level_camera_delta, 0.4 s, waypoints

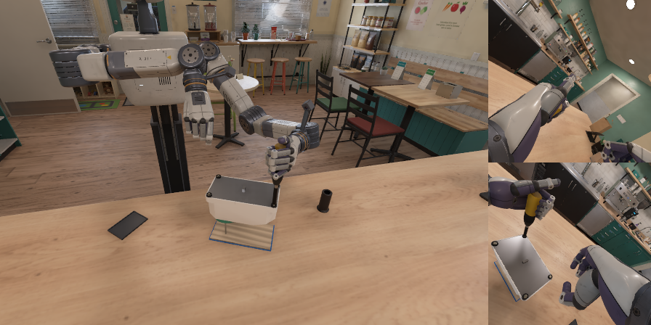R -98 327 607, 0 100 -1, 24 -1 -97, 17, tips 17 24 107, 17 70 108, 7 43 74, -10 40 66, -22 39 59. L 40 306 519, -97 -2 -24, -24 5 97, 0, tips 65 -96 80, 22 -48 78, 5 -45 77, -12 -43 77, -29 -48 78. Base. Camera 687, 1 55 84, 100 -2 0

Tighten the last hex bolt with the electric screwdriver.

R500500499500500500501t500500500i500500500m500500500l500500500 L496502492505499498500t499500500i500500497m500500496r500500497l500500500
